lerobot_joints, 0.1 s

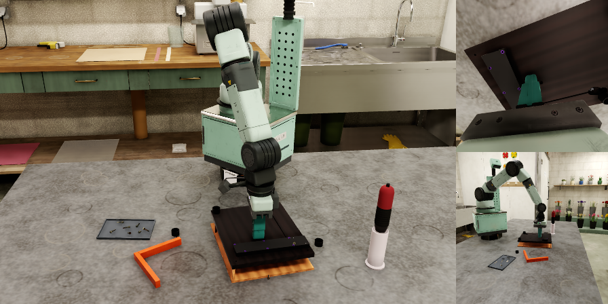R joints -28 56 20 101 -36 29 -63, 355 302 66, 0 0 -100, -71 -71 1, 0. Camera 1141 840 712, -71 -58 -40, -63 78 0
{"j1.pos": -28.2, "j2.pos": 55.8, "j3.pos": 20.3, "j4.pos": 101.5, "j5.pos": -35.8, "j6.pos": 29.2, "j7.pos": -63.0, "grip.pos": 0}

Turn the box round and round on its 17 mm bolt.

{"j1.pos": -28.0, "j2.pos": 56.2, "j3.pos": 20.5, "j4.pos": 100.5, "j5.pos": -35.6, "j6.pos": 29.8, "j7.pos": -63.4, "grip.pos": 0}
